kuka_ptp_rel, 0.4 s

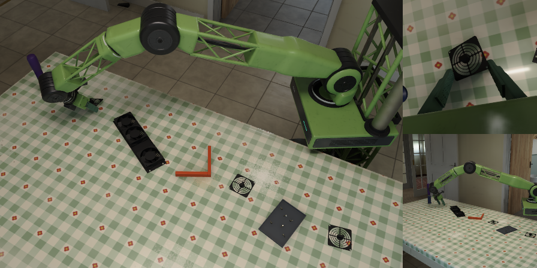R joints -2 67 57 -26 74 -48, 1065 -57 20, -24 -42 -88, -88 48 1, 73. Torso joints 605. Base. Camera 625 967 1084, -3 -62 -78, -100 4 0

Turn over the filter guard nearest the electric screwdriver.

PTP_REL {A1 3.57, A2 -4.11, A3 8.41, A4 16.20, A5 -16.60, A6 -9.70}
GRIP(70.8)
